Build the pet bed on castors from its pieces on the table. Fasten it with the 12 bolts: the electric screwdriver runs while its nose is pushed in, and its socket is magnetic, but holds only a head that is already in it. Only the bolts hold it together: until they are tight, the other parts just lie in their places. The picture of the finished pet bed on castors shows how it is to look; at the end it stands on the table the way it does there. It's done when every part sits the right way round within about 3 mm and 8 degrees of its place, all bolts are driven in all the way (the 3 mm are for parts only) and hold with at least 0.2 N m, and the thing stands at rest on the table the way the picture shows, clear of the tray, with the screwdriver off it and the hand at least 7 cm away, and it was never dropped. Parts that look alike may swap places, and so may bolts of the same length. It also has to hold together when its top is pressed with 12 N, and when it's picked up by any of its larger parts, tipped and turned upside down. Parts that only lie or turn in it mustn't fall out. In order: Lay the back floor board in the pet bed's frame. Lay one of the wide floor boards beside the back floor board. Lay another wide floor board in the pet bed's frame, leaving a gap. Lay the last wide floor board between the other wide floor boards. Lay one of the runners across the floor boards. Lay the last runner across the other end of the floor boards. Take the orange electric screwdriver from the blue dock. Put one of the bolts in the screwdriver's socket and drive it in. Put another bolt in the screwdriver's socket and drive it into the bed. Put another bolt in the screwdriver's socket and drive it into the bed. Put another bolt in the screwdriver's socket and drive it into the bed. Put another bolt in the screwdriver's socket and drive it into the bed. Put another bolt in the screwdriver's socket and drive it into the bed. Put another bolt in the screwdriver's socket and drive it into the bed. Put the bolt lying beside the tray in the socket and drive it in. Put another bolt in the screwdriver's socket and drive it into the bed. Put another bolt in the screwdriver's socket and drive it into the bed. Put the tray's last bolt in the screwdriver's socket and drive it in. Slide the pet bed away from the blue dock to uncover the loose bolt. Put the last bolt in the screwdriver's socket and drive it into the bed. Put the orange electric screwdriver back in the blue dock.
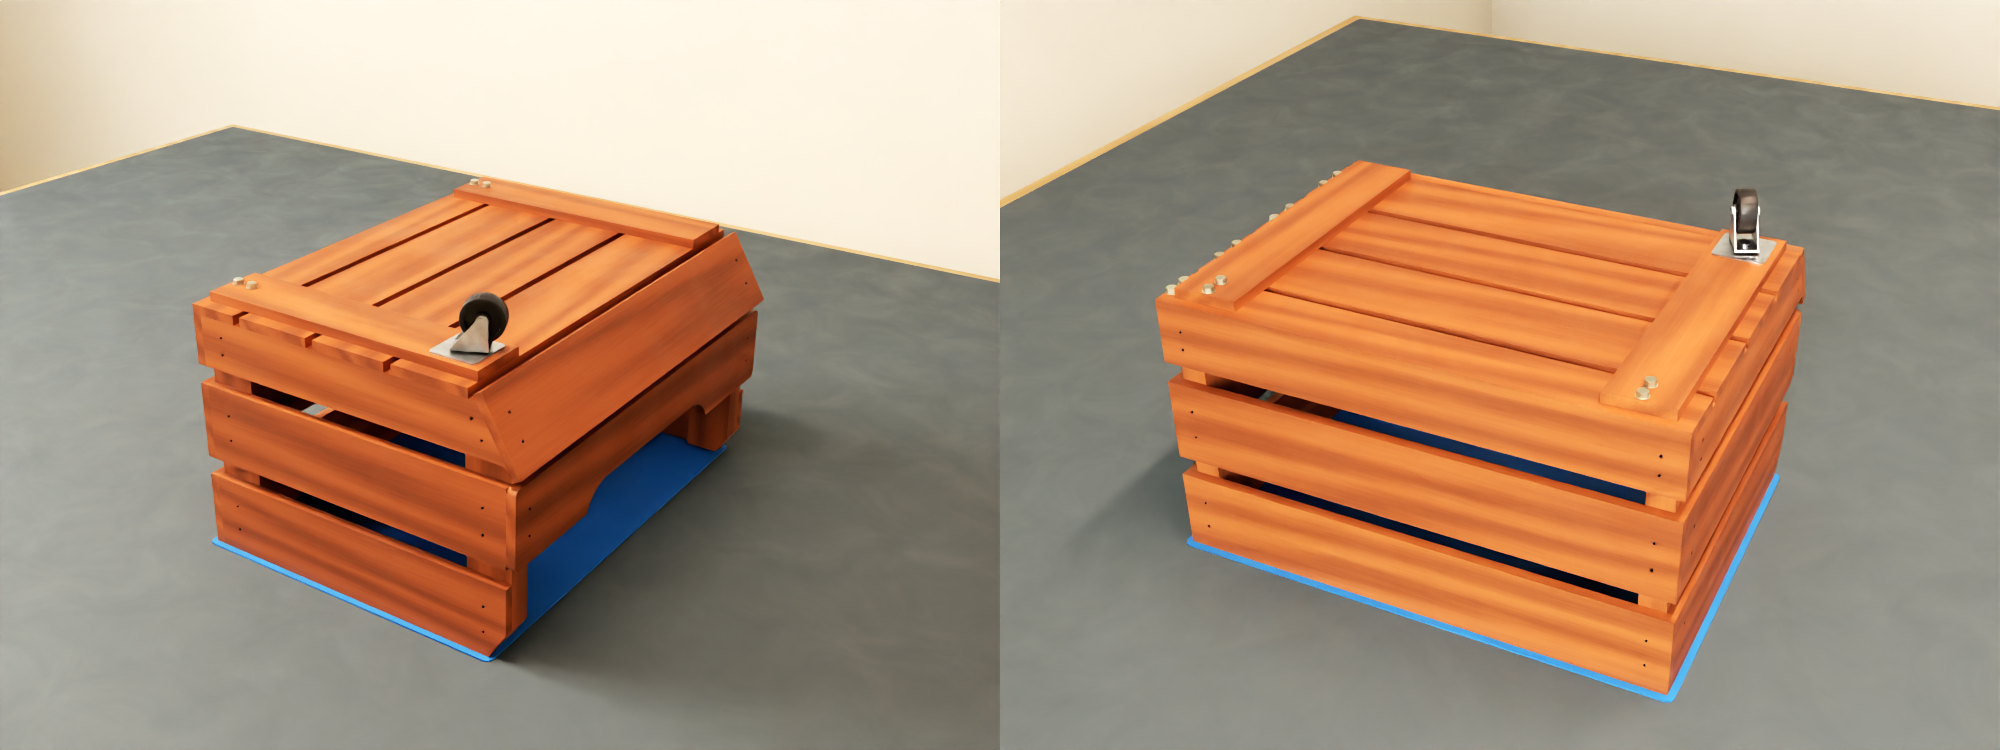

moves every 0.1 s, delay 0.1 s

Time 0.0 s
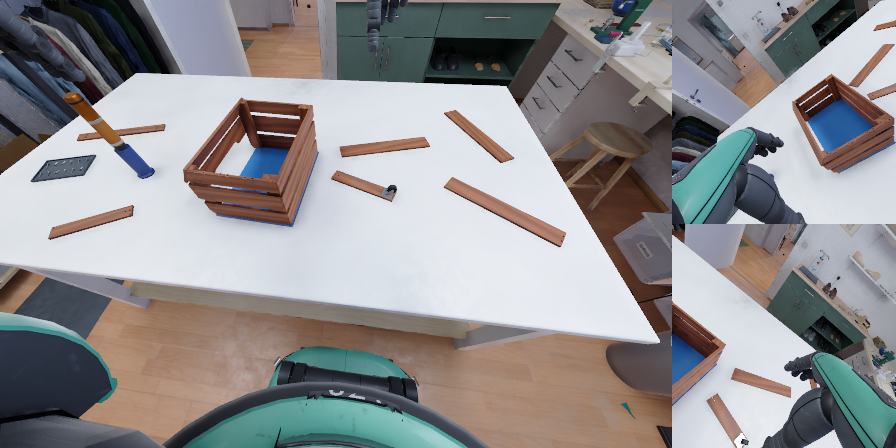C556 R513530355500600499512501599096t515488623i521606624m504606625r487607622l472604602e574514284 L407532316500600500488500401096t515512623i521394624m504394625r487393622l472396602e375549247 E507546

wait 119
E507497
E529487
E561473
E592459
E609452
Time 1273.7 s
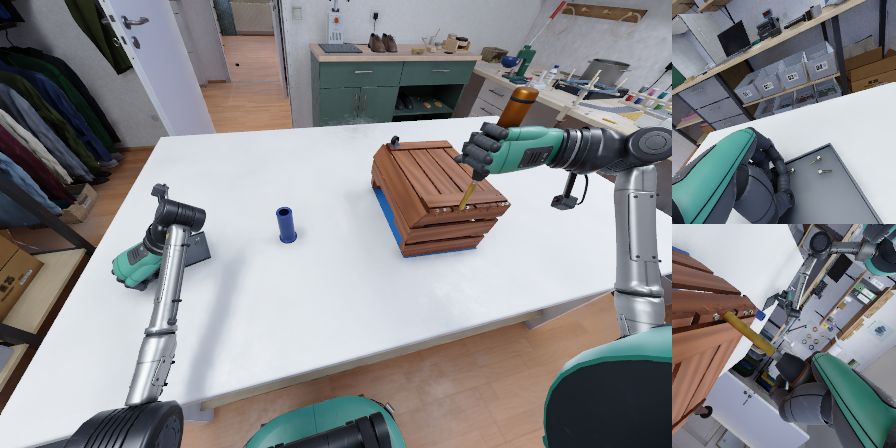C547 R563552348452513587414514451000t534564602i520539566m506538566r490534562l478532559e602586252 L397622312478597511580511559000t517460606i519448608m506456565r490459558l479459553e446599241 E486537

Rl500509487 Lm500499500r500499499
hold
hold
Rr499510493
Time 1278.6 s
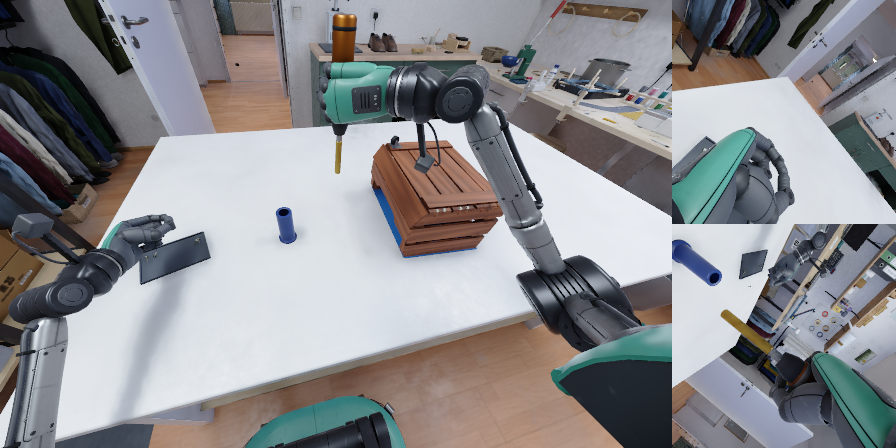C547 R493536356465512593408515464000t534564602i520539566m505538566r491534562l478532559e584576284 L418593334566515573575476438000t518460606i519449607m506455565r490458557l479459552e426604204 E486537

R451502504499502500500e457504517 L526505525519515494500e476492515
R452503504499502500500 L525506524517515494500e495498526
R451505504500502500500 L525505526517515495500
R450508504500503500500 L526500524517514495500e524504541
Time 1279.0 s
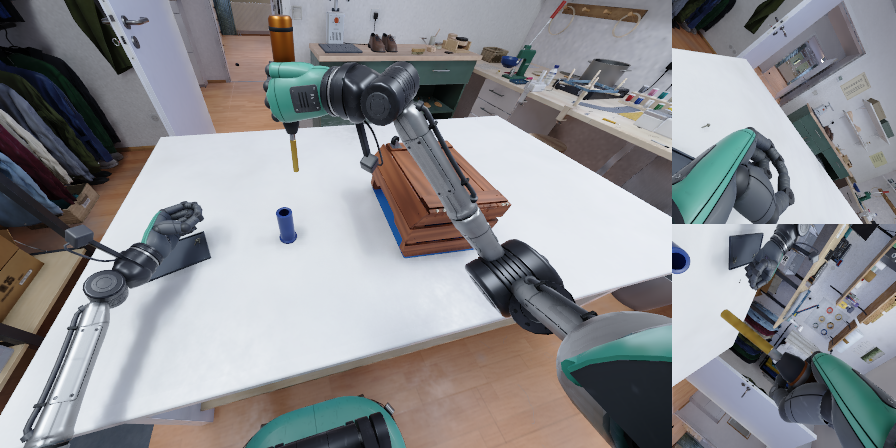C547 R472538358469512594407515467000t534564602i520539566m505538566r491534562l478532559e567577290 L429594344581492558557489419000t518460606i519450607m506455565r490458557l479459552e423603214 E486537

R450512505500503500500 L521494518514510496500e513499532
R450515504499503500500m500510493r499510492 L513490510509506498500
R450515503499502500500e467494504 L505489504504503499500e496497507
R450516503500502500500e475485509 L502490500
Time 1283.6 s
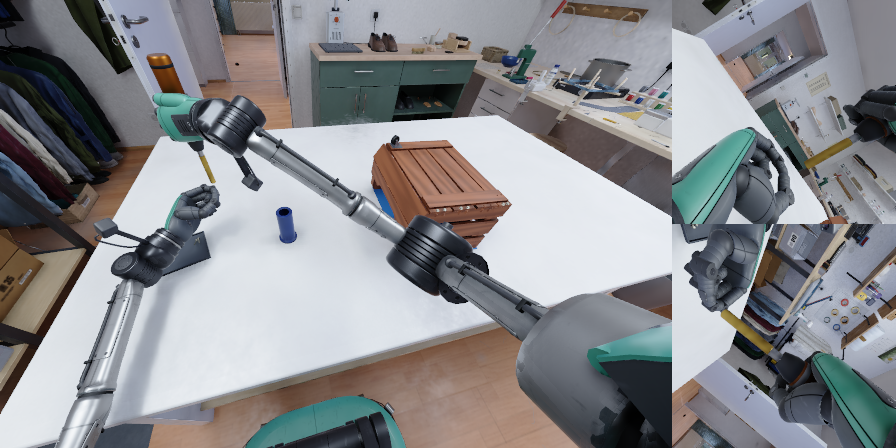C547 R432549363477512597404515475000t534564602i520539566m505538566r490534562l478532559e538569295 L435589349586481547548499412000t518460606i519450607m506455565r490458557l479459552e425602223 E486537

R532471504e527486512
R538469505
R541468505
R541469504
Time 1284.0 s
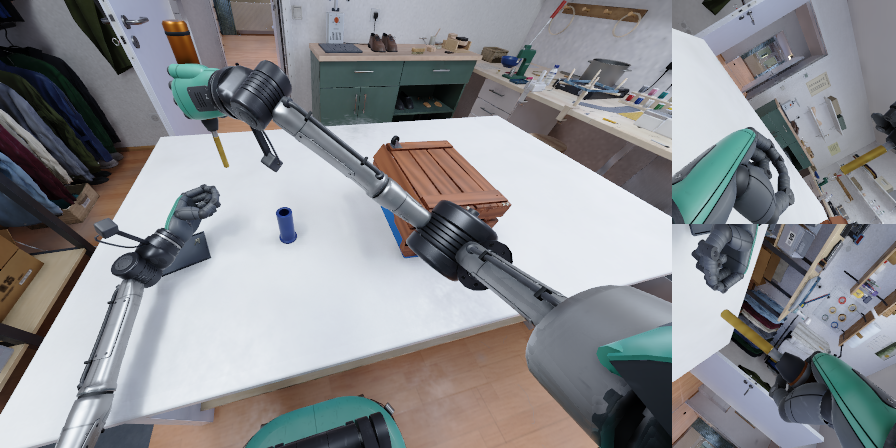C547 R445537365477511597404515475000t534564602i520539566m505538566r490534562l478532559e549564299 L435589349586481547548499412000t518460606i519450607m506455565r490458557l479459552e425602223 E486537

R542468505
R542468505m500510492
R542469505
R543471505
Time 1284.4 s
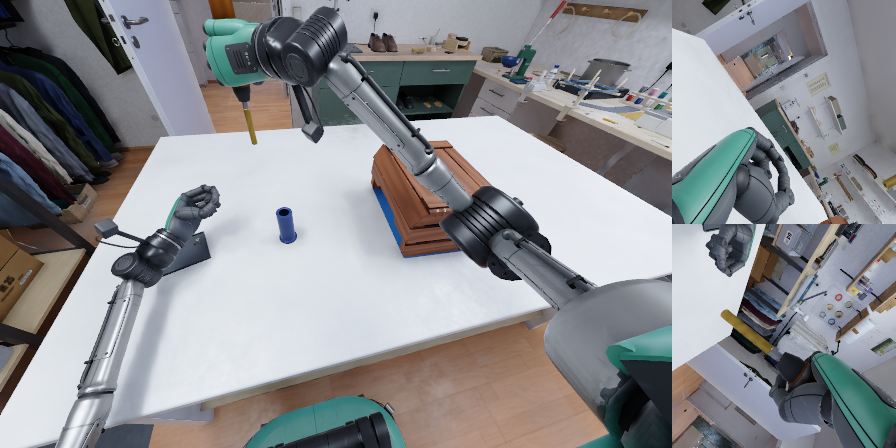C547 R462524367477511597404515475000t534564602i520539566m506537566r490534562l478532559e562559301 L435589349586481547548499412000t518460606i519450607m506455565r490458557l479459552e425602223 E486537

R544475506
R547482507
R549489507
R550492507
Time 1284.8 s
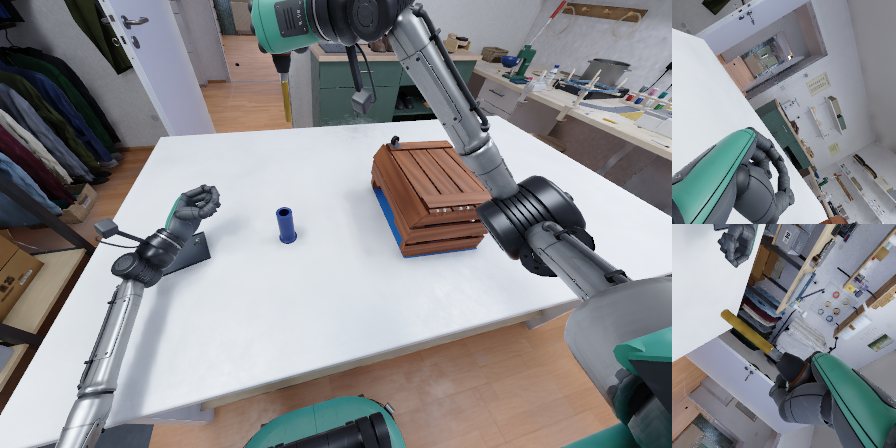C547 R481516369476512597404515475000t534564602i520539566m506537566r490534562l478532559e575556300 L435589349586481547548499412000t518460606i519450607m506455565r490458557l479459552e425602223 E486537

R550492507
R550492506i500507490
R551493506
R551493506
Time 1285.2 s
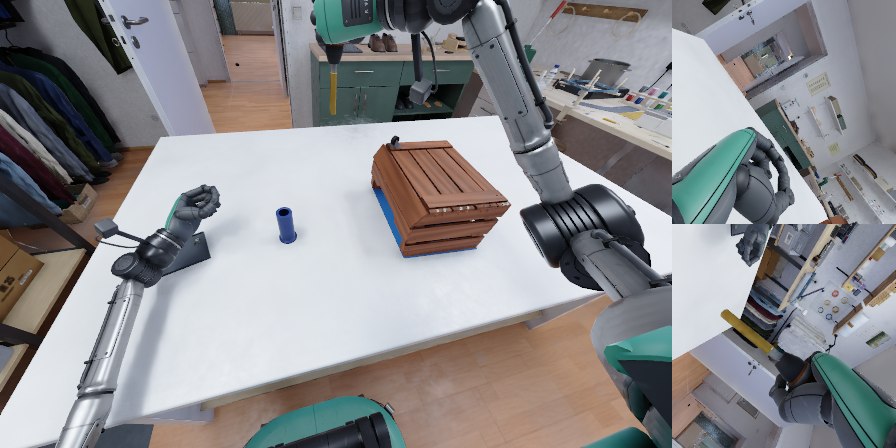C547 R502513372476511596404515475000t534564602i520539566m506537566r490534562l478532559e588555294 L435589349586481547548499412000t518460606i519450607m506455565r490458557l479459552e425602223 E486537

R551493507m499510493
R551494507
R551499507
R550507507m500510493
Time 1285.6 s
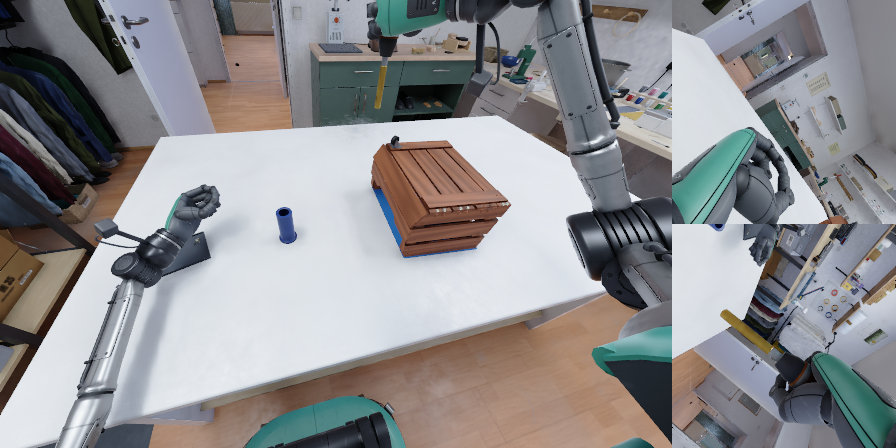C547 R523510374476511596404514475000t534564602i520539566m505537566r490534562l478532559e599554287 L435589349586481547548499412000t518460606i519450607m506455565r490458557l479459552e425602223 E486537

R549515507
R548520507r499510492
R548522507i501508491
R548521506
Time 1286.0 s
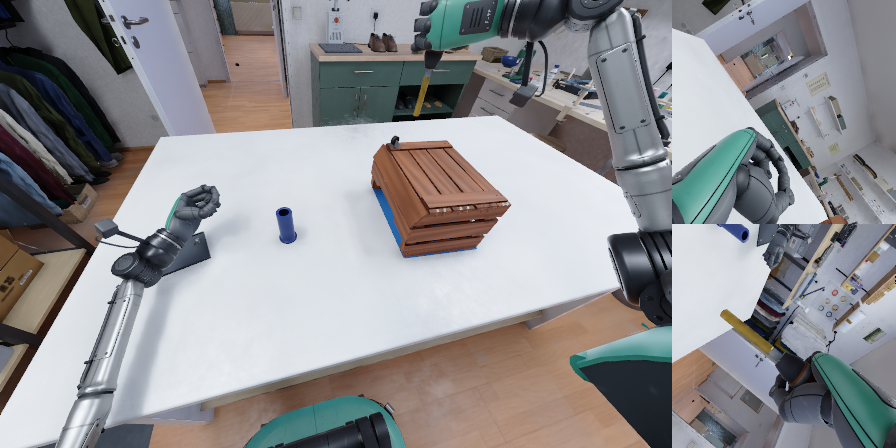C547 R543517377476511596404514475000t534564602i520539566m505537566r491534562l478532559e607557278 L435589349586481547548499412000t518460606i519450607m506455565r490458557l479459552e425602223 E486537

R547521506
R545521505
R540520505
R530515504l500509489e504503492
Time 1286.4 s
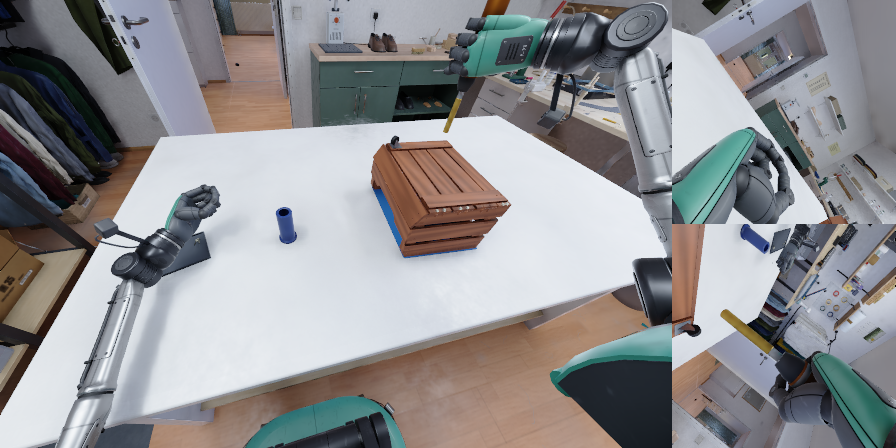C547 R562525379476511596404514475000t534564602i520539566m505537566r491534562l478532559e610560272 L435589349586481547548499412000t518460606i519450607m506455565r490458557l479459552e425602223 E486537

R518509503m500510494r499510493
R508504501
hold
hold
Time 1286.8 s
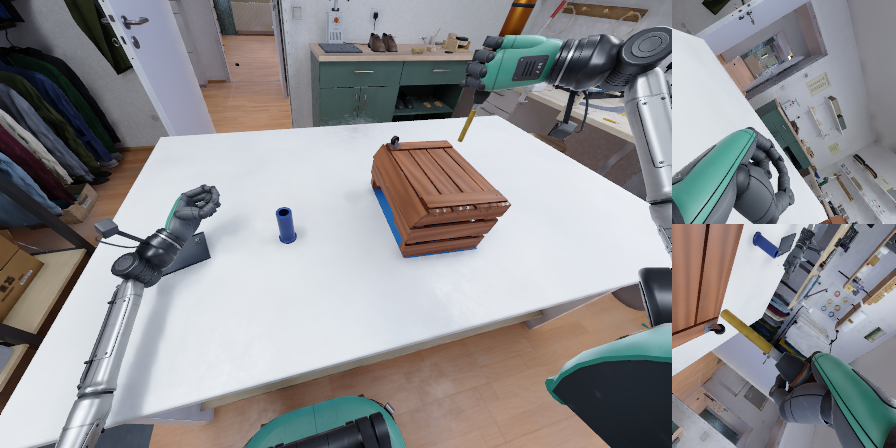C547 R569529380476511596404514475000t534564602i520539566m506538566r491534562l478532559e610561271 L435589349586481547548499412000t518460606i519450607m506455565r490458557l479459552e425602223 E486537

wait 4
Ri500508491
Rl499509489
hold
hold
Rm499510493 L498497499499500502500t501493496i501506496r500500501
L495492498497500505500t502486492i503512492m500501501l500500501
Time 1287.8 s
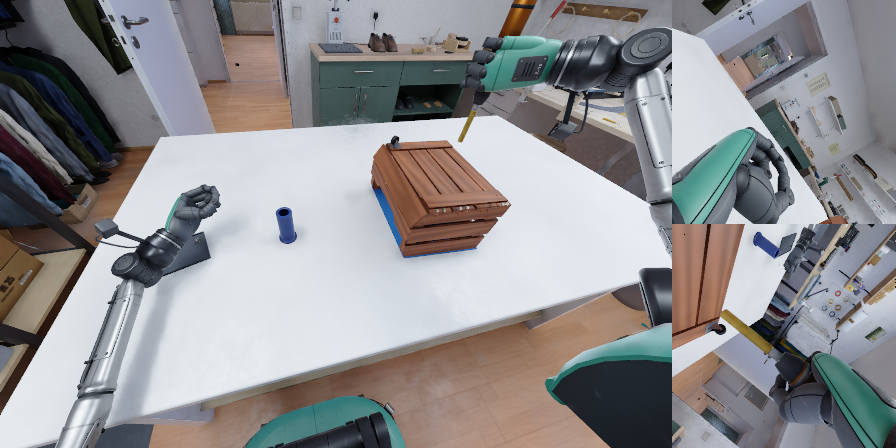C547 R569529380477512597404514475000t534564602i520539566m506538566r491534562l478532559e610561271 L435589349586481547548499412000t518460606i519450607m506455565r490458557l479459552e424602223 E486537

L490484498494500510500t503480486i504518486m500501500r500499500l500499500
L484474497491500516500m500500499r500499499l500499499
L483471496489500521500t503481487i504517487l500500499
Rm500510493l500509488 L488481495487500524500t501488492i502510493m500500502r500501502l501500501
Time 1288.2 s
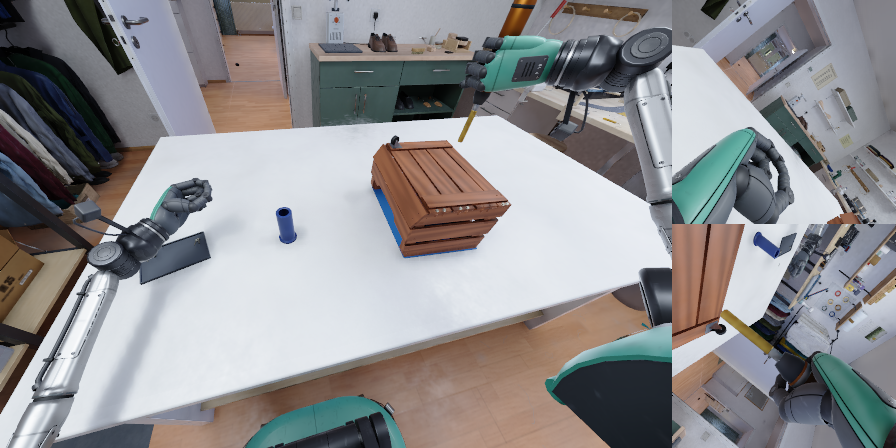C547 R569529380476511597404514475000t534564602i520539566m505538566r491534562l478532559e610561271 L430582348588501548548499412000t518459606i520450607m506456564r490457557l478458552e404593220 E486537

L495495495487500525500t500498498i500500499m500501507r500503504l501502505
L503509494487500524500t500505500i499493500m500501506r500502507l500501504
L511518494486500524500t500503500i499494501r500501506l500502505
L517521493486500525500t500505501i499493501m500500502l500501504
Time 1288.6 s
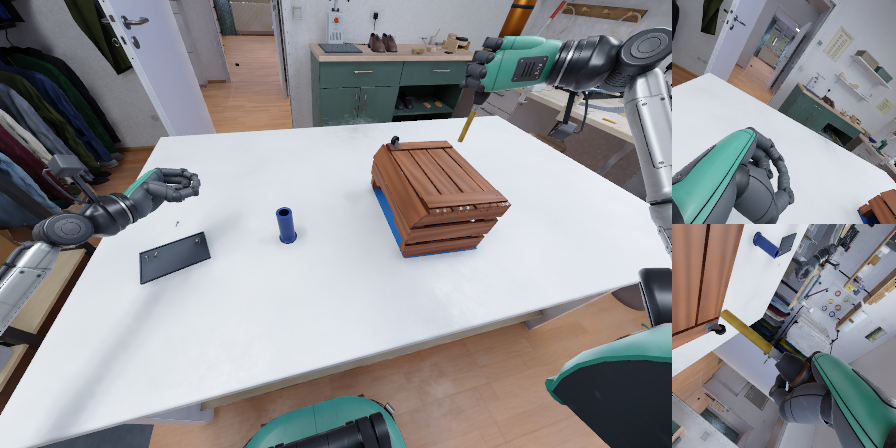C547 R569529380477511597404514475000t534564602i520539566m505537566r491534562l478532559e611561271 L429583346581540544548500412000t518460606i519446607m506457570r490460563l478460556e392581221 E486537

L522518492486500525500m500500502r500500502
Ri501508491 L529515490486500525500m500500502r500500501
L534513489487500525500m500500502
L536513488487500525500t500501500m500500502
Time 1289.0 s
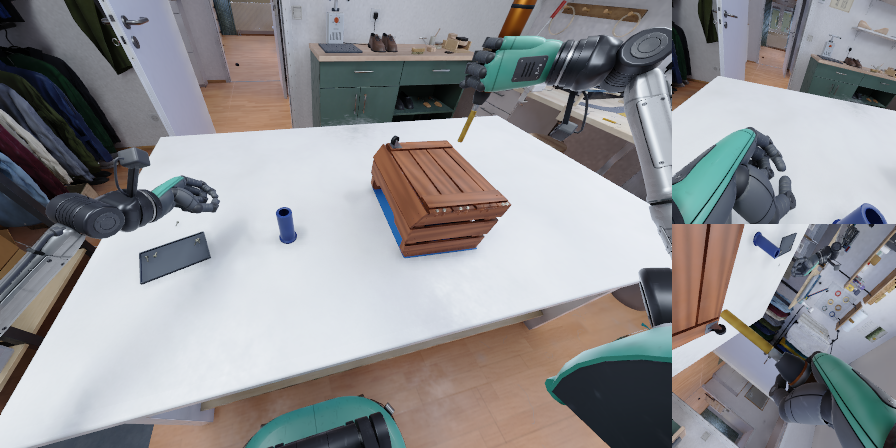C547 R569529380477512597404514475000t534564602i520539566m505537566r491534562l478532559e611561271 L439592342560573533549499413000t518464607i518441608m507457572r490460566l479461560e394581228 E486537

L537513488486501525500
L538513488486501525500
L538514488486500525500
L537514488486500525500
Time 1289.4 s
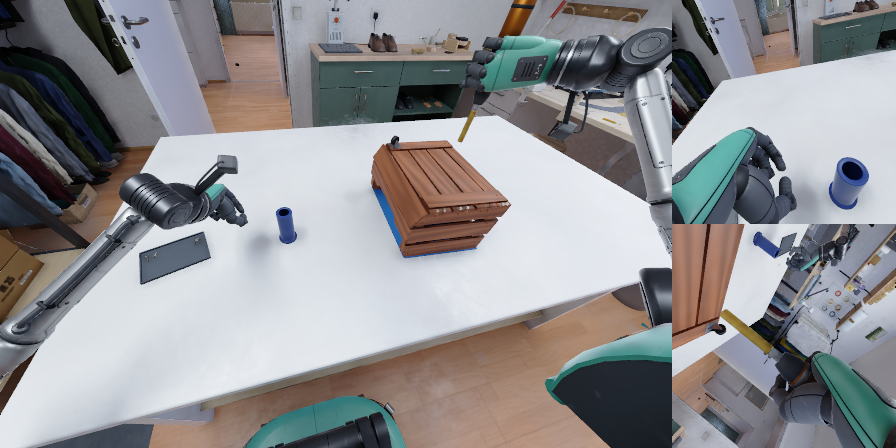C547 R569529380477512597404514475000t534564602i520539566m505537566r491534562l478532559e611561271 L453599336530594516548500412001t518465607i518441608m507457574r490460566l479461560e403581243 E486537

L533512489488500522500
L524508492491500517500
L515505494494501510500
Rm500510493 L506502497497501504500
